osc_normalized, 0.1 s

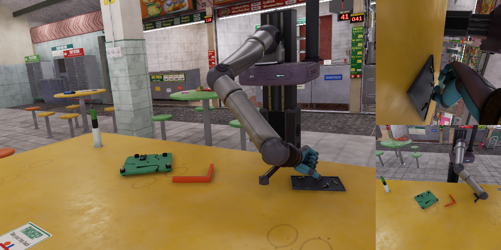R 351 272 22, -44 68 -59, -87 -49 8, 7, tips 18 31 106, 18 63 108, 6 44 74, -10 40 66, -22 39 60. Base. Camera 1306 466 421, -79 -58 -22, -57 81 -8

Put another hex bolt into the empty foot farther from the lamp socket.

[-0.001, -0.002, -0.008, 0.006, 0.004, 0.004, 0.86, 0.000, 0.000, 0.000, 0.000, 0.000, 0.000, 0.000, 0.000, 0.000, 0.000, 0.000, 0.000, 0.000, 0.000, 0.000, 0.000, 0.000, 0.000]
